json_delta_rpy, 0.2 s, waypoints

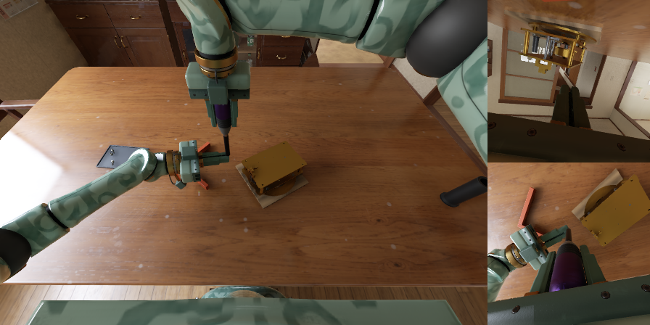R 489 44 239, 0 0 -100, 0 -100 0, 34. L 488 54 99, 22 -97 -12, 98 22 0, 3. Base. Head 0 55. Camera 166 0 535, 57 0 -82, 0 -100 0

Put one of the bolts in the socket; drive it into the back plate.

{"right": {"position": {"x": -0.4, "y": 0.1, "z": 1.4}, "rotation": {"roll": 0.0, "pitch": -0.1, "yaw": -0.3}, "grip": 0.00}, "left": {"position": {"x": -0.2, "y": -0.1, "z": 1.6}, "rotation": {"roll": -0.1, "pitch": -0.5, "yaw": 0.1}, "grip": 0.00}, "base": {"forward": 0.0, "left": 0.3, "turn_left": 0.0}}
